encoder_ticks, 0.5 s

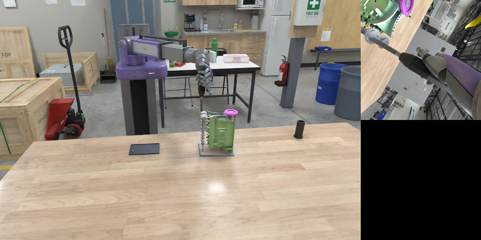R joints -35 90 160 -68 -48 -8, 777 302 335, 63 -72 -30, 74 67 -7, 0, tips 64 96 79, 21 44 88, 5 35 82, -11 32 77, -28 39 73. Torso joints 679. Base. Camera 1826 120 659, -90 10 -42, 11 99 -1
1648,3072,160,1278,1504,1955,0,64,96,79,21,44,88,5,35,82,-11,32,77,-28,39,73,679,0,0,2048

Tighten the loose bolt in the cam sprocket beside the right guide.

1648,3068,160,1272,1504,1958,0,64,96,79,21,42,83,5,36,78,-11,32,72,-28,39,71,679,0,0,2048
